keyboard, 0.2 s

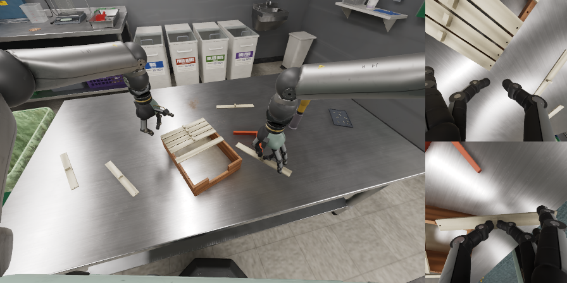R 196 519 385, 0 100 0, 79 0 -62, 2, tips 0 -12 144, 23 78 145, 0 8 146, -23 77 145. L -251 505 515, -1 100 -1, -44 -1 -90, 22, tips 0 20 145, 23 -102 129, 0 -19 146, -23 -102 130. Base. Camera 639, 0 75 66, 100 0 0

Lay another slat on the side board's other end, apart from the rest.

R> a43 r4 s9 q17 x2 L> x1
